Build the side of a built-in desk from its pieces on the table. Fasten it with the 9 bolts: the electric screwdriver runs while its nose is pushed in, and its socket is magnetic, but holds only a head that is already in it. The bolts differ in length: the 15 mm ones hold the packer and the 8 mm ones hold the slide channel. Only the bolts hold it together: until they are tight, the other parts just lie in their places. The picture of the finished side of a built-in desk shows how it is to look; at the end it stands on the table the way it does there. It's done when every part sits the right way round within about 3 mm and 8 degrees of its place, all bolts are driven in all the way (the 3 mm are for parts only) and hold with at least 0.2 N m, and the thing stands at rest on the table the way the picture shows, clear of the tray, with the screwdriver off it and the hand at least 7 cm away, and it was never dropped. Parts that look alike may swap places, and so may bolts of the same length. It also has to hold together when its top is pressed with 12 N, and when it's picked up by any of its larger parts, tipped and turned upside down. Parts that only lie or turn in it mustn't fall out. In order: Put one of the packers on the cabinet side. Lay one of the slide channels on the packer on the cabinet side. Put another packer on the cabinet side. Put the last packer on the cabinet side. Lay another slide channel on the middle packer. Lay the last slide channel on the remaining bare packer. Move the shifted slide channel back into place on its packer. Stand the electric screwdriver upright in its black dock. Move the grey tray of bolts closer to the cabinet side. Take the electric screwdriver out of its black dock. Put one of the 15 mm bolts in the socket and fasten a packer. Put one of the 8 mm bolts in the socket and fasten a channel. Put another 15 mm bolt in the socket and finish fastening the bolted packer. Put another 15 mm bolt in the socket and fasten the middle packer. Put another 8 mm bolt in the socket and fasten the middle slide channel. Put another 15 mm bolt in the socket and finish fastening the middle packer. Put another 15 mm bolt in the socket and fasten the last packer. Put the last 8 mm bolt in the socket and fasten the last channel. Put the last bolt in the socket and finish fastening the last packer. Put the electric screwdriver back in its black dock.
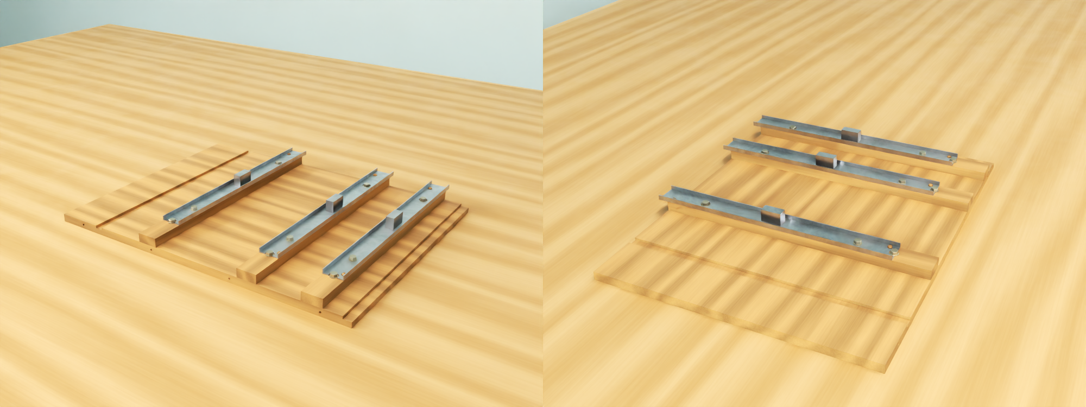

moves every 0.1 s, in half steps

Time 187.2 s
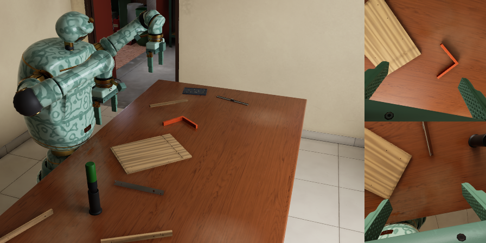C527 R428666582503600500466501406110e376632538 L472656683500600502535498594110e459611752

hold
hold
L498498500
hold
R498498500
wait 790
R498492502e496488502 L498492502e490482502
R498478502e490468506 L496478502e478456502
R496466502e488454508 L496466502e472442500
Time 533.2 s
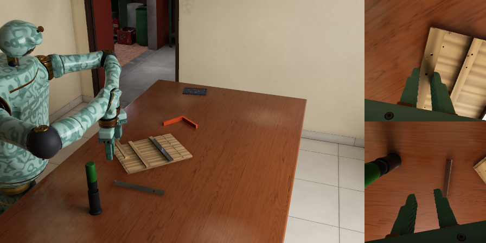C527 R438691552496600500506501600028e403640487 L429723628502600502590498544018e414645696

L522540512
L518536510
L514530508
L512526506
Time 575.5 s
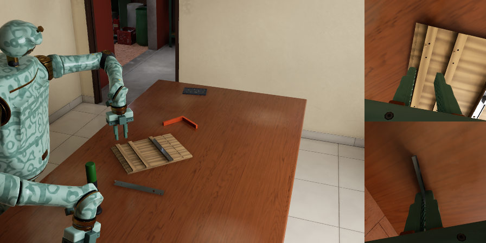C527 R423735464478594474552533579003e367654460 L435721630502600501591498542030e412648698

L502492496496512498500
R500498502 L502490494494514498500
R500484502 L502490494494518496500
R500464502 L502488494494522494500
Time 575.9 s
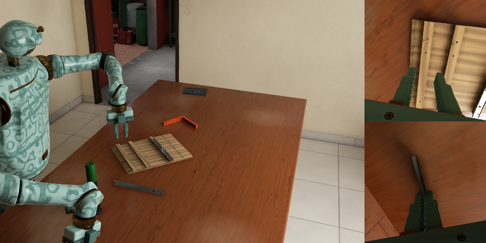C527 R423732465479594475552533579003e367653460 L436719629505600497595497531030e411648699

R500440506502498500500 L502486492492526494500
R500424518504496502500 L504484492490528494505
R503424546512492506500 L506484492490530492500
R507434574520488508500 L504482490490532490500
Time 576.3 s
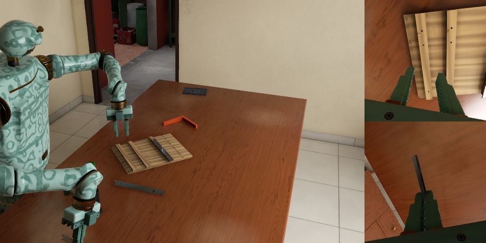C527 R424718472478595480548529583003e365649458 L437715627508599488599493510035e409649701

R509456594526484510500 L504482490490532490497
R509476606528480510500e538490515 L506482490492532490500
R508488612530480508500 L504482490492532488500
R510490614532480506500 L504482490492530488500
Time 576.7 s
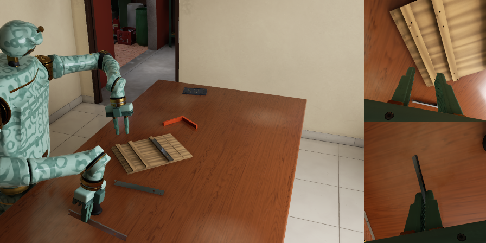C527 R426713491474596493536516592003e373647461 L438712624512597481598486489032e408650704

R508490614534480506500 L504482490492530488500
R508490612534480504500 L506480490492530486500
R508492612532482504500 L504482490492530486504
R508492614532482502500 L504482488492530486500
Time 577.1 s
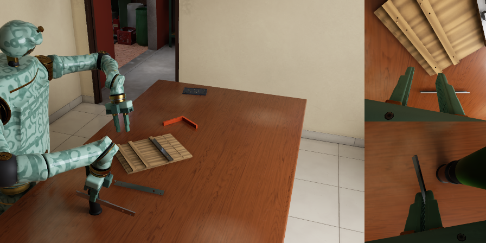C527 R428711515470595512521495598003e382649466 L439708622516595472592475469035e406651706

R510490614534480500500 L504480490492530484500
R510490612534480500500 L504480490494530484500
R508488620536482501500e539520537 L504482490494530484500
R508490620536484499500 L504482492494530484500
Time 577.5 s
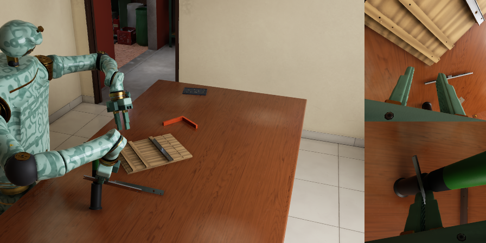C527 R430709541466589531506469595003e391653473 L441703619520591463577462448036e404652707

R508488614534484496500 L504480492494528482503
R510490610534484496500 L504482490494528482500
R510488612536484495500 L504482490494526482496
R510488614536484495500e531534550 L504484492496524484500
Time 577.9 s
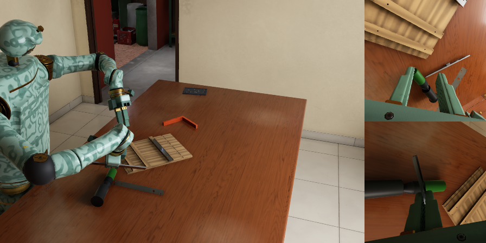C527 R433706565463580548493446584003e399660483 L442699616524586455559451436035e402653709

R508488612536486493500 L502484492496522484500
R510488612534488492500 L502486494496518486500
R510488610534488492500 L502488494498516488500
R509486606534488490500 L502490494498514488500
